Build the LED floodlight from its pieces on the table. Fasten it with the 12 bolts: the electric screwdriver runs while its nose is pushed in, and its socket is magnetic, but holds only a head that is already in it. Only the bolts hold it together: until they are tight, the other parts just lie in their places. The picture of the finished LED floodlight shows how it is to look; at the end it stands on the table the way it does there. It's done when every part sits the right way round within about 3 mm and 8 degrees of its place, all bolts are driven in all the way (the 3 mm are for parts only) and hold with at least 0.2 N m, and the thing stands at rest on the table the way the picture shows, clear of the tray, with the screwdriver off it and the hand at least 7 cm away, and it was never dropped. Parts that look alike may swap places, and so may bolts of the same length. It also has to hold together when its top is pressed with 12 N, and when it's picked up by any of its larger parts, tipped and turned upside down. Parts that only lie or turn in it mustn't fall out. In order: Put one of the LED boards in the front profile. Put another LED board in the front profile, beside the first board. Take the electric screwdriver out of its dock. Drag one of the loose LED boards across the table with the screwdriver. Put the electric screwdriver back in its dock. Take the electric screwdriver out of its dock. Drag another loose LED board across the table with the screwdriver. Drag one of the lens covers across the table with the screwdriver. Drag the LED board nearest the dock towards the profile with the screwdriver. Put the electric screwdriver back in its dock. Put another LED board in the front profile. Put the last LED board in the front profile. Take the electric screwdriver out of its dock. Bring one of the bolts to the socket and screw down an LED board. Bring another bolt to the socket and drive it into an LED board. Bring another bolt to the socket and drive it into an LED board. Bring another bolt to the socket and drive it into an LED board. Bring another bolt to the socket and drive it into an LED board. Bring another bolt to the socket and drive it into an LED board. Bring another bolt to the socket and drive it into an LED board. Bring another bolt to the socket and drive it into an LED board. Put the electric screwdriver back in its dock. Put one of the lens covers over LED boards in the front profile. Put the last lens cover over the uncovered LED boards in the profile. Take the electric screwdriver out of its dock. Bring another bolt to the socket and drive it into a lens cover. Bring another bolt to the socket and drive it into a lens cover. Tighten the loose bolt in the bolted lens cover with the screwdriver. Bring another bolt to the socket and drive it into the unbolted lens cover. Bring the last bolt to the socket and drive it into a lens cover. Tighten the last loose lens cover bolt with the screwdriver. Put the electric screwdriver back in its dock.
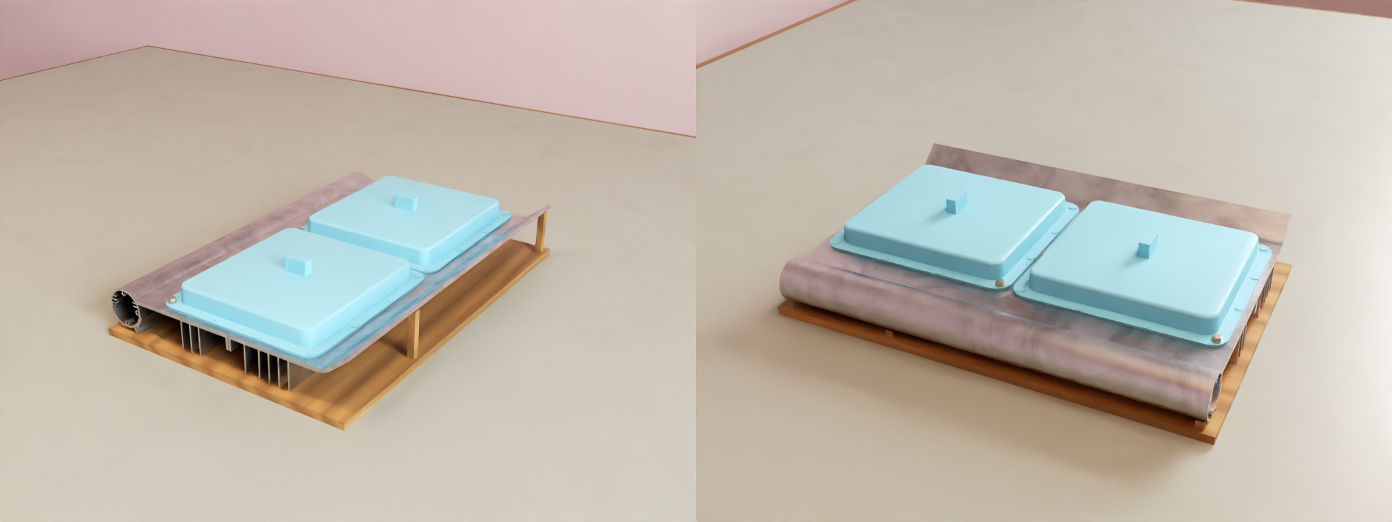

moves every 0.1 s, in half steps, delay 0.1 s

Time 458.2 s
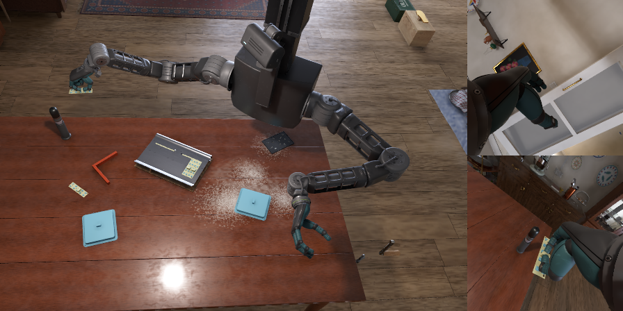C553 R354787539495600500401495485000t518537606i519556607m506545563r490543556e446788581 L593761355565500424576500565075t515498625i521408626m504408625r488408622e666744427

R536524403498444501500e501528463
R541520400498438501500e500524462
R546520400499434498500e497520461
R551520402499432498500e492514461
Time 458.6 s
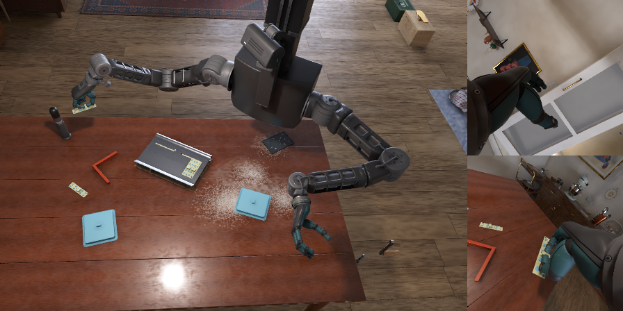C553 R363792515496600498420495440000t518537606i519556607m506545563r490543556e446795572 L593761355565500424576500565075t515498625i521408626m504408625r488408622e666744427

R559520402499426498500e492508464
R566518403499420498500
R567516409499418498500e479484482
R564516420500420500500e474470494
